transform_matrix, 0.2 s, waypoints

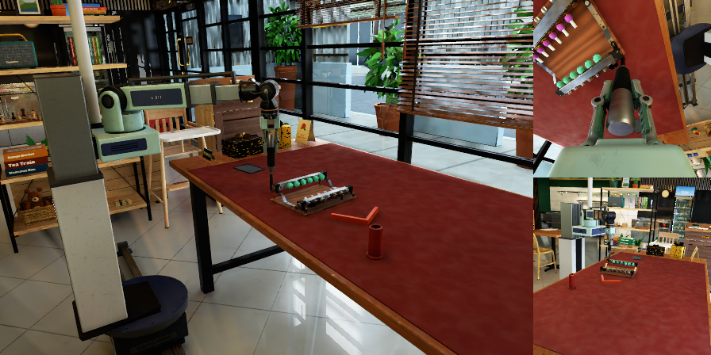R 498 -413 210, 1 2 -100, -90 43 0, 29. Base. Camera -264 -1731 593, 46 83 -31, 87 -50 -4
matrix: -0.434 -0.901 0.007 0.498 -0.901 0.434 0.019 -0.413 -0.020 0.002 -1.000 0.210; gripper: 0.029
base: 0.000 0.000 0.000

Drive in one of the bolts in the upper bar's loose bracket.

matrix: -0.435 -0.900 0.001 0.498 -0.900 0.435 -0.014 -0.419 0.012 -0.007 -1.000 0.204; gripper: 0.000
